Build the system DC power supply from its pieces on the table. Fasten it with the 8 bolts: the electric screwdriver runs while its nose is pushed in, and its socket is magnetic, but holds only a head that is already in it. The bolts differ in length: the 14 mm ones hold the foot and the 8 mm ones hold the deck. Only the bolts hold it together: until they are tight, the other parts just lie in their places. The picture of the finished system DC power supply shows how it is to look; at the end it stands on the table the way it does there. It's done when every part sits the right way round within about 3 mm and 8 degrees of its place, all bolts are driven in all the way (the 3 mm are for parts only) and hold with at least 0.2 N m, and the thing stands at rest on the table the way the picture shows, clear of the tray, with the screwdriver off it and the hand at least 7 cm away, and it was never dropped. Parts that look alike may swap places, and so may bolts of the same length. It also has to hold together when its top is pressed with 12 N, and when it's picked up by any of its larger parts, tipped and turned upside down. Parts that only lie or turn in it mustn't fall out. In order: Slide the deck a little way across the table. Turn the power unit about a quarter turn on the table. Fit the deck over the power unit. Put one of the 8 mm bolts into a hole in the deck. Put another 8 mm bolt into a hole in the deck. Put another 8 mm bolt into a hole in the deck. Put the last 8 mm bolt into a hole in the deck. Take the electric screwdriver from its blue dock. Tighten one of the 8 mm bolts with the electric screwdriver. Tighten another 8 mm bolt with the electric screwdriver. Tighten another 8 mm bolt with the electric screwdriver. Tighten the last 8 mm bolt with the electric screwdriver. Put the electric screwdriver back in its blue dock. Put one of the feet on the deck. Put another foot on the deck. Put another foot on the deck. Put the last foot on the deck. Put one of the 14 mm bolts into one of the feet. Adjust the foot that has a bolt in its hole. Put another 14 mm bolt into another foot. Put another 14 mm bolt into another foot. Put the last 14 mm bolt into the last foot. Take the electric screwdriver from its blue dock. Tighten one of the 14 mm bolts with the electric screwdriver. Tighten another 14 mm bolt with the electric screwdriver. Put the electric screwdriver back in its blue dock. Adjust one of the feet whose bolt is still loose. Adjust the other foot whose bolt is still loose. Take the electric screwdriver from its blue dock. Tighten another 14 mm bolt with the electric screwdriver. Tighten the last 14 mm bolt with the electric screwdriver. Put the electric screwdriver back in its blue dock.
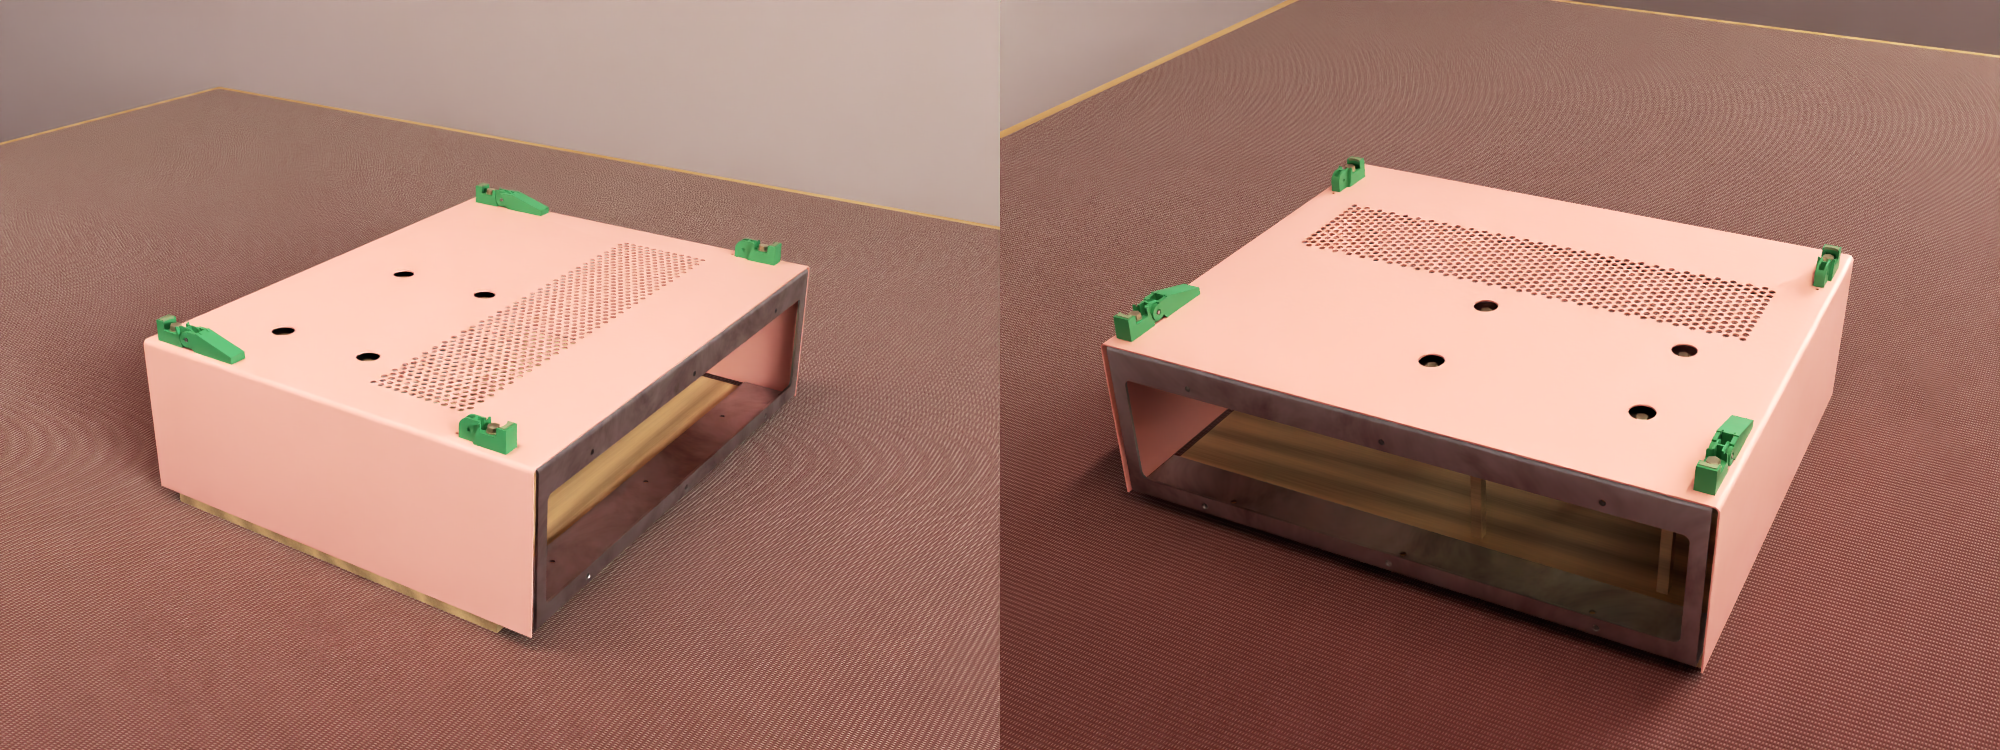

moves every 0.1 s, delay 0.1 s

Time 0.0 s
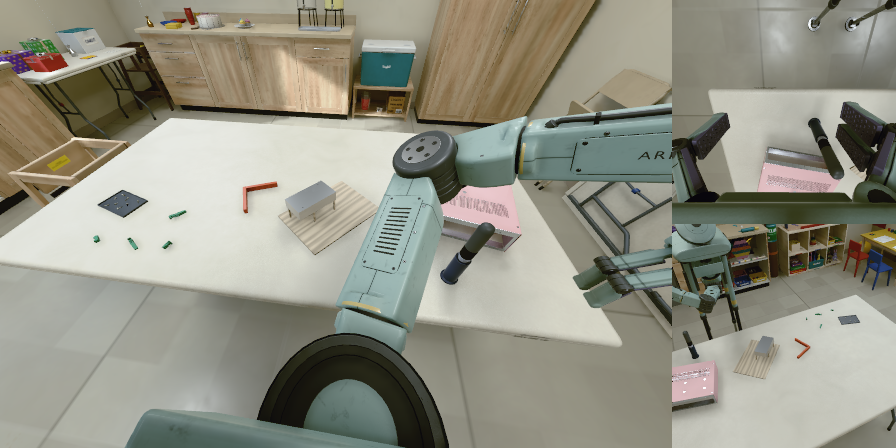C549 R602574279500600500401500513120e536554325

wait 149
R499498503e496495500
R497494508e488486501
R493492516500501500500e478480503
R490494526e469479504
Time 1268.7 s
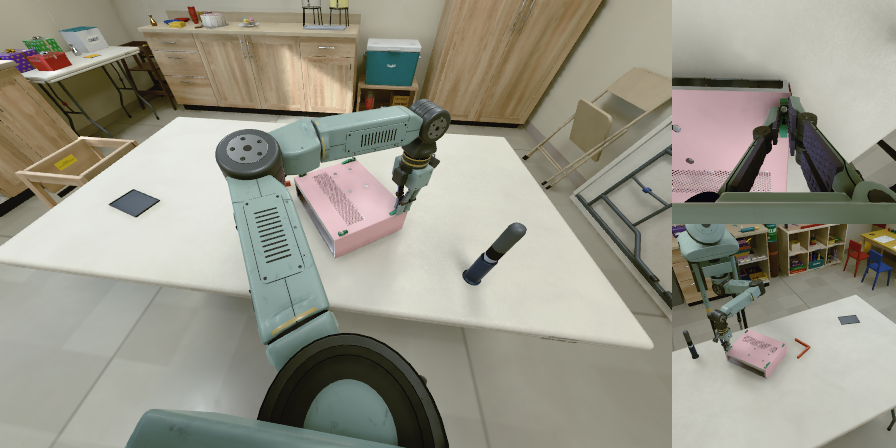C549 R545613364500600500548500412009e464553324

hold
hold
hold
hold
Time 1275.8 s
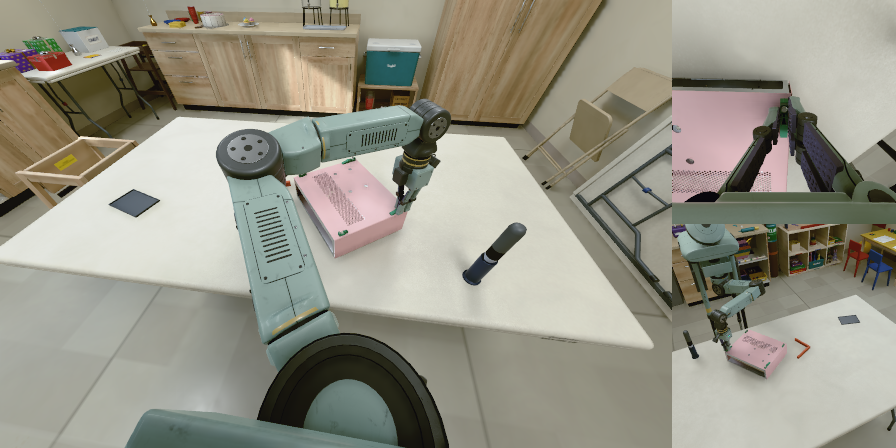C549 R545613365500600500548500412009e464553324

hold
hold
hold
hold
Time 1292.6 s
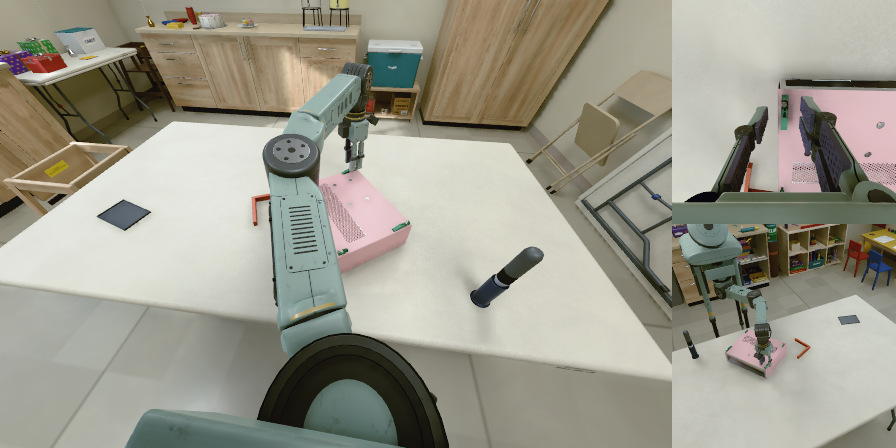C549 R511609414500600499548500412039e478558330

R500508500
R500507500
hold
R499502500
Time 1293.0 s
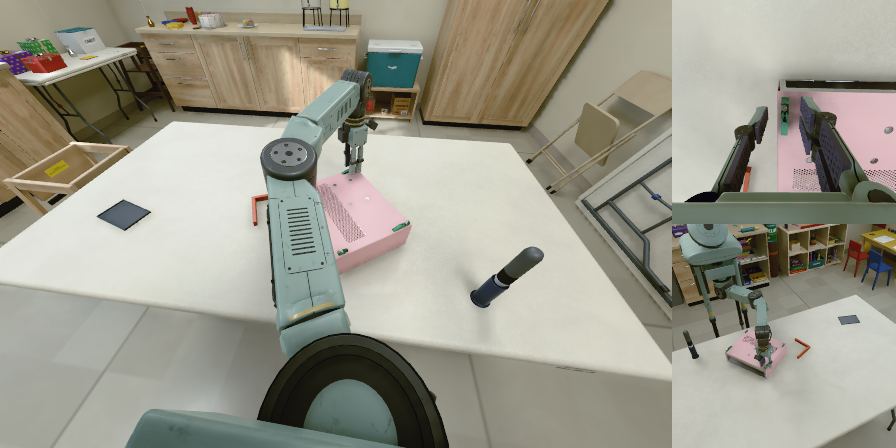C549 R511612414500600499548500412039e477560330

hold
R500500500
hold
hold
R500500500500500500491
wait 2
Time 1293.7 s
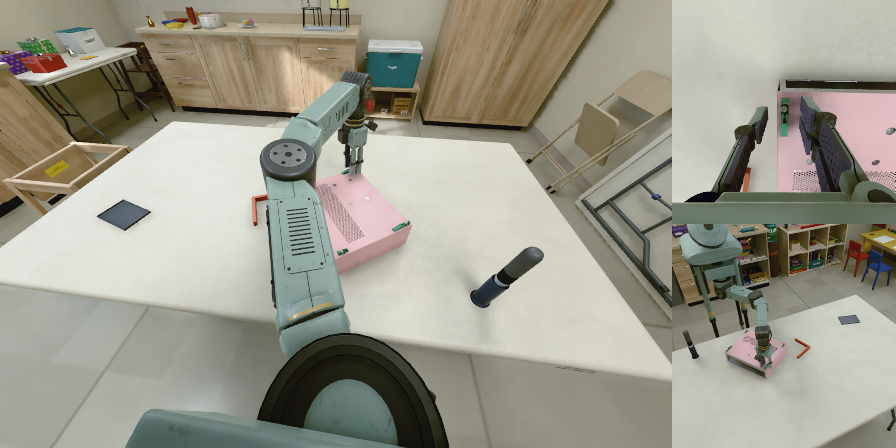C549 R511612414500600499548500412035e477560330

hold
R500500500500500500493
hold
hold
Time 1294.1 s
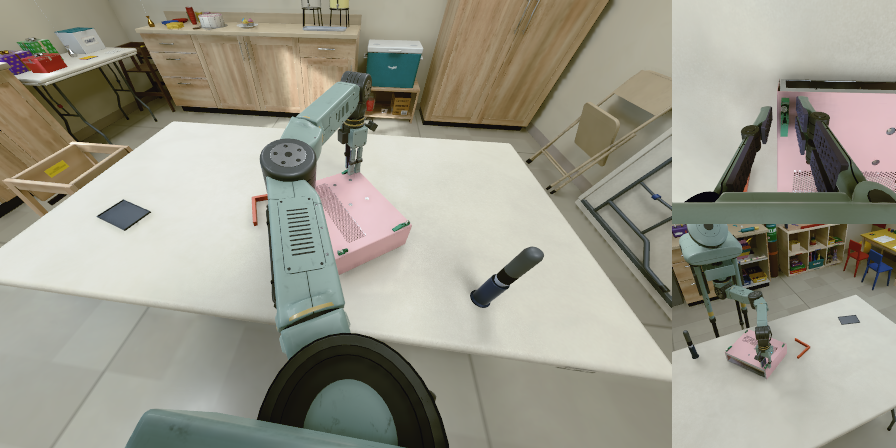C549 R511612414500600499548500412023e477560330

hold
R500500500500500500495
hold
hold
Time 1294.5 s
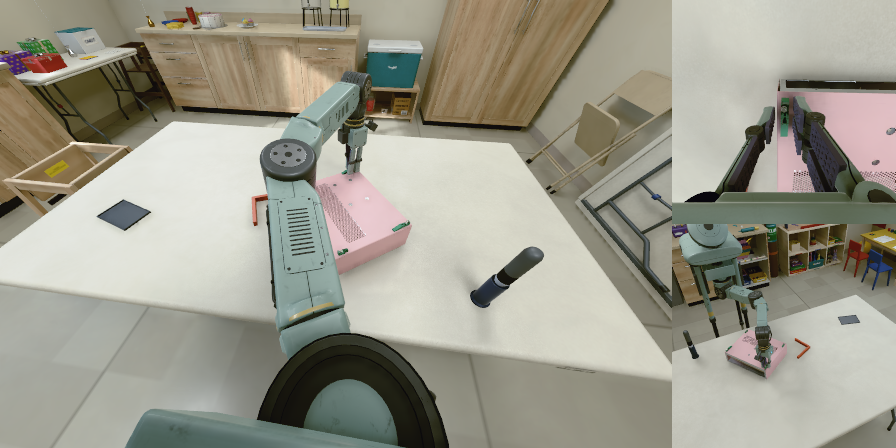C549 R511612414500600499548500412018e477560330

hold
R500500500500500500496
hold
R500500500500500500497
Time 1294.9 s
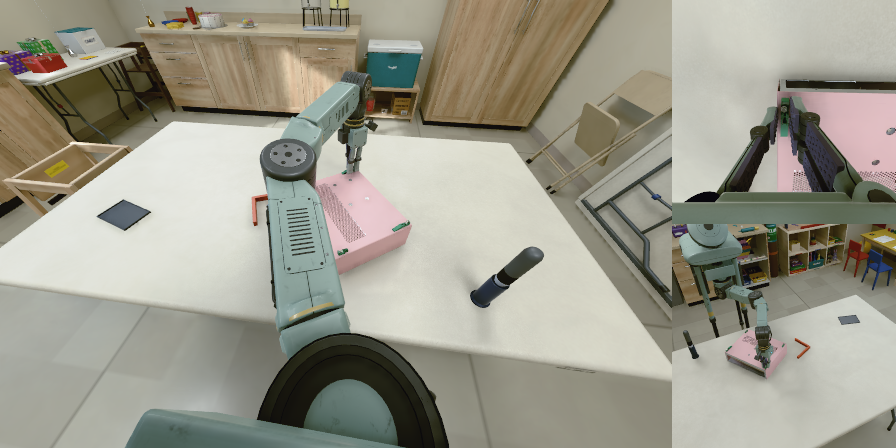C549 R511612414500600499548500412014e477560330

hold
hold
hold
R500500500500500500497
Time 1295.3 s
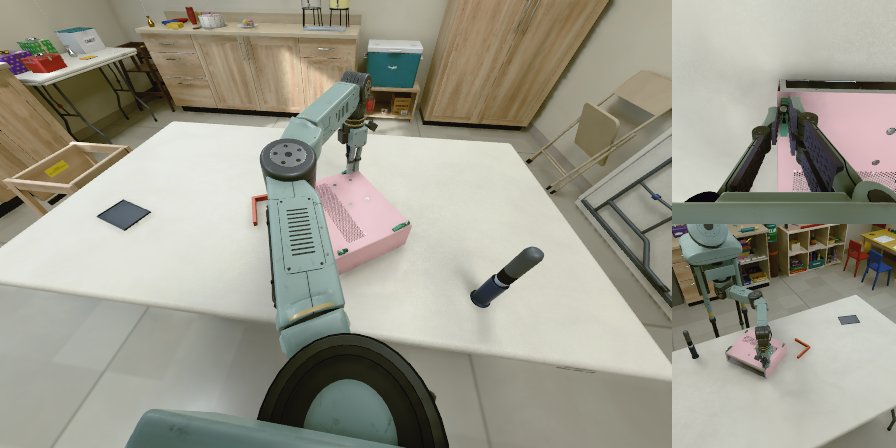C549 R511612414500600499548500412011e477560330

hold
hold
hold
R500500500500500500497
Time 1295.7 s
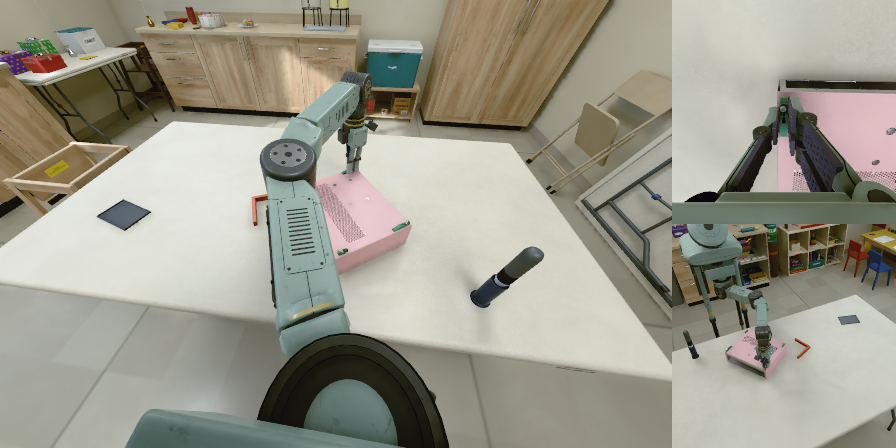C549 R511612414500600499548500412009e477560330

hold
hold
hold
hold
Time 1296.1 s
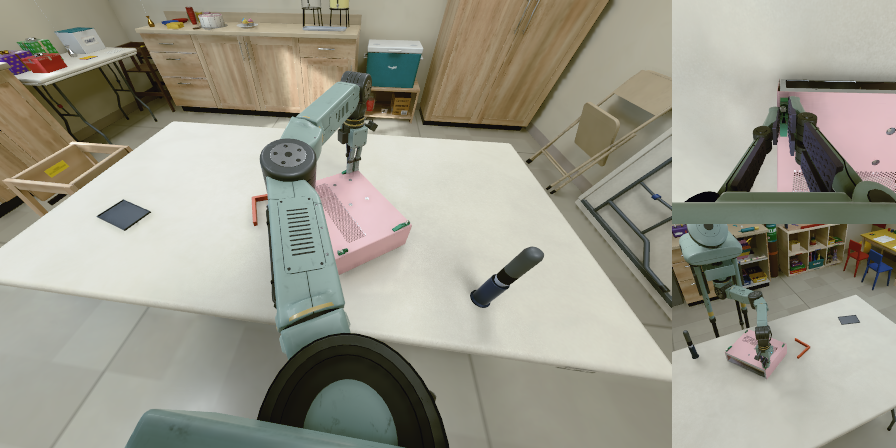C549 R511612414500600499548500412009e477560330

hold
hold
hold
hold
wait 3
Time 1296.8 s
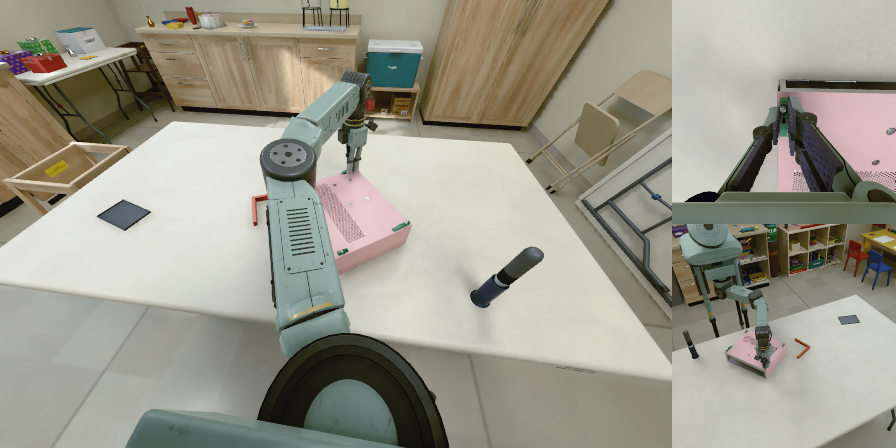C549 R511612414500600499548500412009e477560330

hold
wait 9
R500500501
hold
hold
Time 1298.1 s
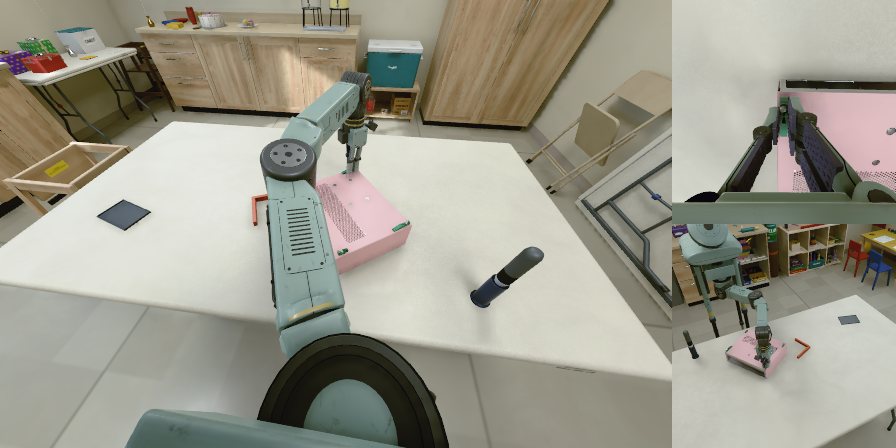C549 R511612414500600499548500412009e477560331

hold
hold
hold
hold
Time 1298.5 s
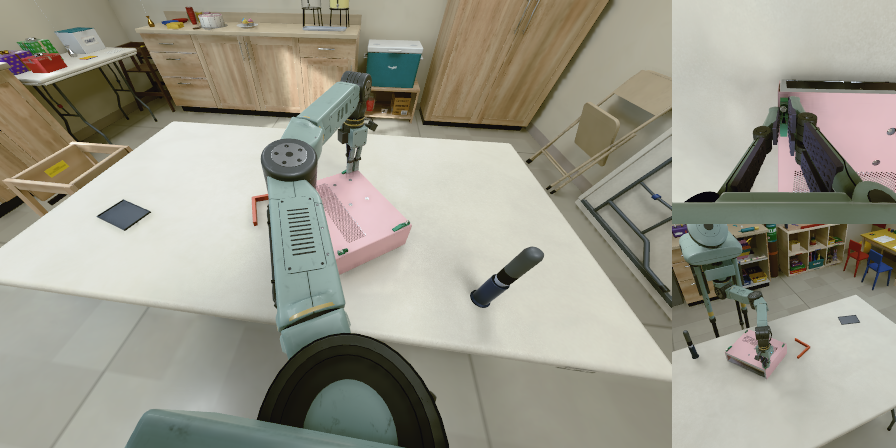C549 R511612414500600499548500412009e477560331

hold
hold
hold
hold
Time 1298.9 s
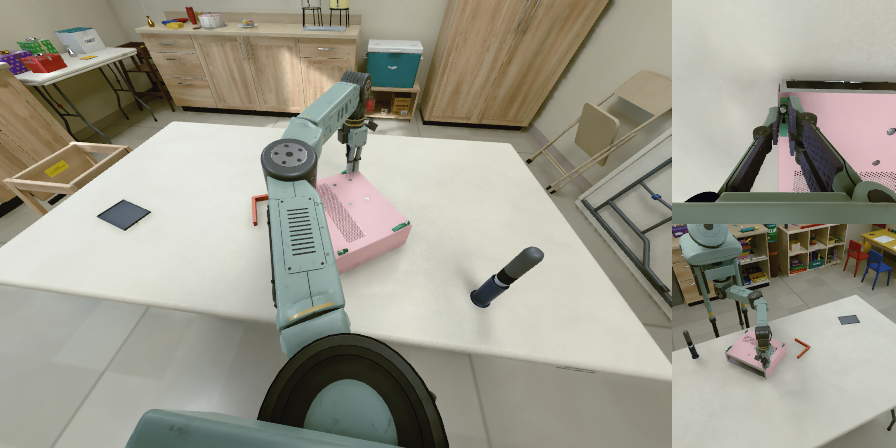C549 R511612414500600499548500412009e477560331

hold
hold
hold
hold
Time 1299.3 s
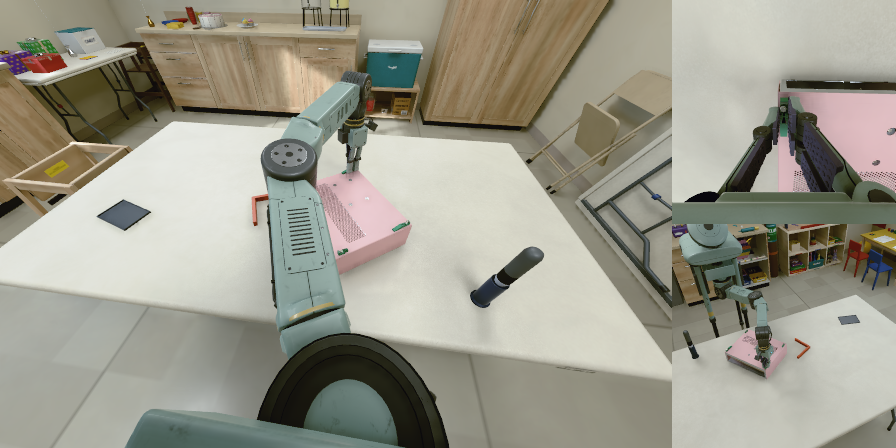C549 R511612414500600499548500412009e477560331

hold
hold
hold
hold
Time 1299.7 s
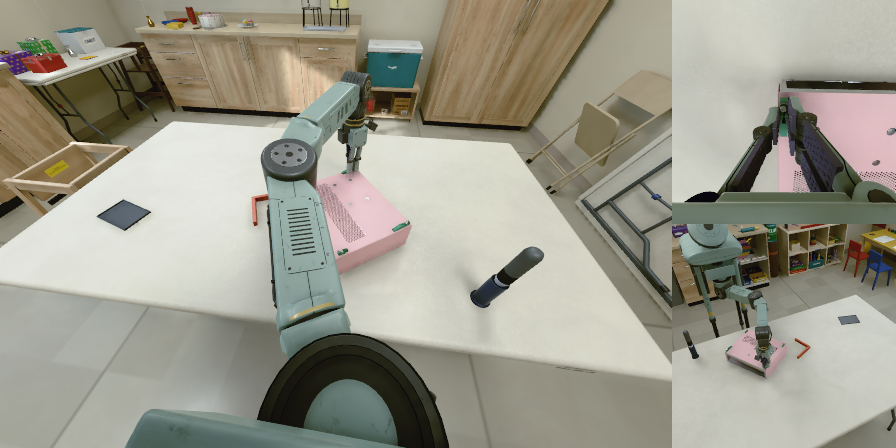C549 R511612414500600499548500412009e477560331

hold
hold
hold
hold
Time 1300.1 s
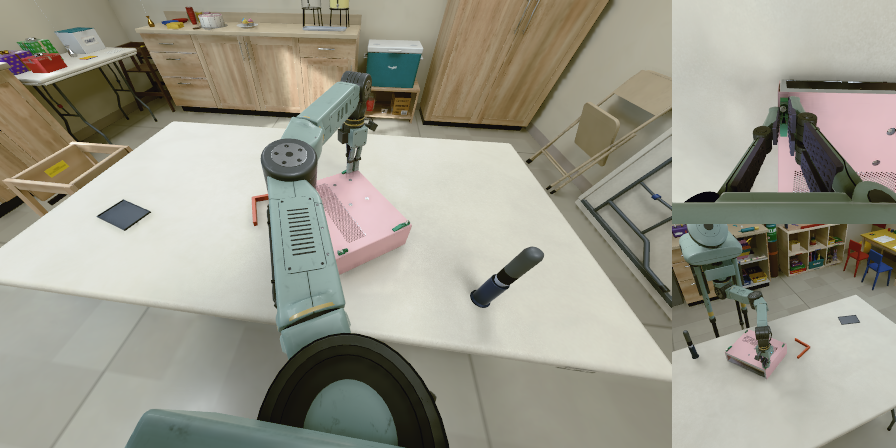C549 R511612414500600499548500412009e477560331

R500499500
hold
hold
hold
